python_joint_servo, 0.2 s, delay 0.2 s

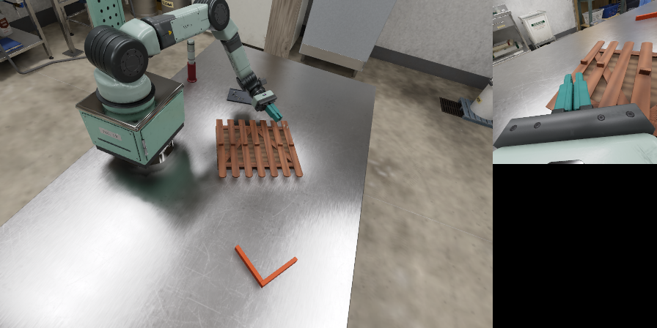R joints -77 82 -17 78 -65 68 -26, 405 338 68, 84 -49 -23, -50 -87 0, 6. Camera 527 -560 773, -16 64 -75, 92 37 12
arm.servo_j([-1.336, 1.424, -0.295, 1.360, -1.127, 1.184, -0.457])
arm.gripper.move(0.006)

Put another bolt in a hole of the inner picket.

arm.servo_j([-1.325, 1.497, -0.298, 1.281, -1.112, 1.222, -0.461])
arm.gripper.move(0.000)
